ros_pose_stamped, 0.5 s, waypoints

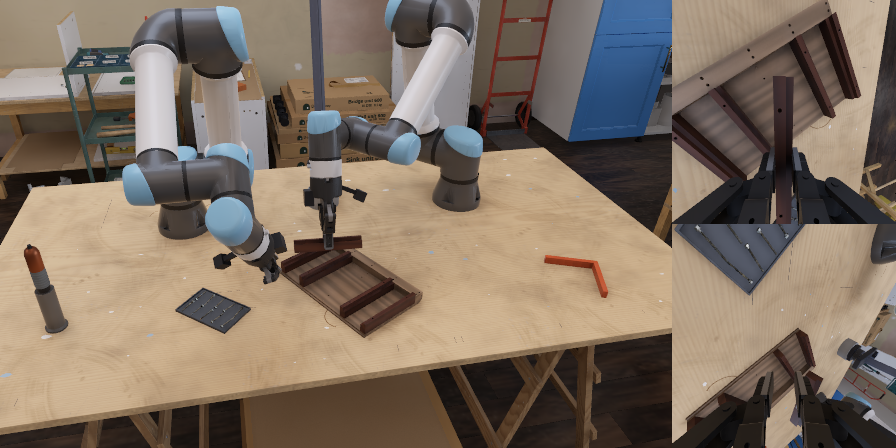R 489 -202 906, -57 30 -77, -82 -11 56, 23. L 396 -60 893, 32 -2 -95, 95 -4 32, 15. Camera 1469 -268 1615, -83 18 -53, 20 98 1
right_pose: {position: {x: 0.4893, y: -0.2021, z: 0.9055}, orientation: {x: 0.669, y: -0.661, z: -0.325, w: 0.099}}
right_gripper: {position: 0.0234}
left_pose: {position: {x: 0.3961, y: -0.0604, z: 0.8930}, orientation: {x: 0.713, y: 0.682, z: 0.110, w: 0.121}}
left_gripper: {position: 0.0148}

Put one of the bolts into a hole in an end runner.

right_pose: {position: {x: 0.5145, y: -0.3015, z: 0.8461}, orientation: {x: 0.852, y: -0.430, z: -0.286, w: -0.086}}
right_gripper: {position: 0.0076}
left_pose: {position: {x: 0.4377, y: -0.0289, z: 0.8387}, orientation: {x: 0.510, y: 0.860, z: 0.005, w: 0.004}}
left_gripper: {position: 0.0000}
